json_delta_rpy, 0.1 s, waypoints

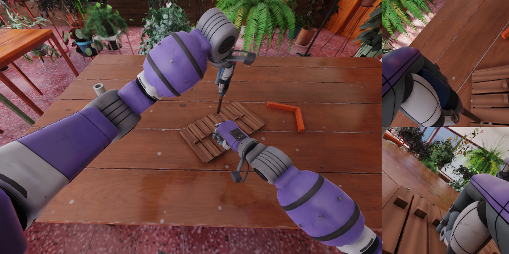R 521 32 27, 39 38 -84, 59 59 54, 0, tips 21 44 81, 18 47 124, 6 44 74, -10 40 66. L 639 46 162, 0 2 -100, -99 16 0, 27, tips 16 -26 124, 22 -68 125, 5 -67 124, -12 -64 122. Base. Head 17 50. Camera 180 23 475, 61 19 -77, 29 -96 0

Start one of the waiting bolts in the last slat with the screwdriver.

{"right": {"position": {"x": -0.2, "y": 0.0, "z": 0.1}, "rotation": {"roll": -0.1, "pitch": 0.2, "yaw": -0.4}, "thumb": {"thumb_x": 0.0, "thumb_y": 0.1, "thumb_z": 0.0}, "index": {"index_x": -0.2, "index_y": 0.8, "index_z": 0.6}, "middle": {"middle_x": 0.0, "middle_y": 0.0, "middle_z": 0.1}, "ring": {"ring_x": 0.0, "ring_y": 0.3, "ring_z": 0.1}}, "left": {"position": {"x": -2.0, "y": 1.3, "z": -9.0}, "grip": 0.12, "thumb": {"thumb_x": 3.8, "thumb_y": -33.8, "thumb_z": -13.0}, "index": {"index_x": -1.4, "index_y": 21.6, "index_z": -7.7}, "middle": {"middle_x": -0.3, "middle_y": 7.6, "middle_z": -2.8}, "ring": {"ring_x": 0.0, "ring_y": 0.1, "ring_z": 0.0}}, "base": {"forward": 0.0, "left": -0.2, "turn_left": 0.0}, "head": {"pan": -0.9, "tilt": 0.0}}
